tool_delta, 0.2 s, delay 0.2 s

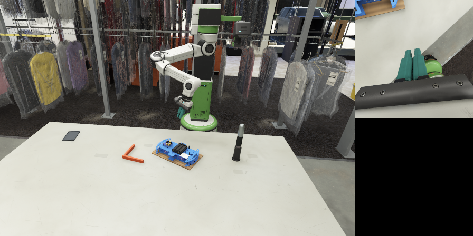R 30 649 1279, -28 96 5, -78 -25 57, 6. Base. Camera 810, 1 46 89, 100 -2 0

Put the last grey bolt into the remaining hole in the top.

R527462419473509517494
